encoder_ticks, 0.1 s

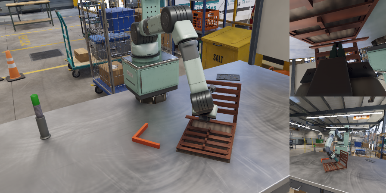R joints 6 66 0 83 32 69 23, 445 30 74, -45 54 -72, -78 -63 1, 7. Camera 1164 -625 656, -80 40 -44, 47 88 -6
2115,2802,2042,2991,2409,2835,2312,7

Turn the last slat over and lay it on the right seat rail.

2098,2835,2046,2949,2415,2848,2343,4
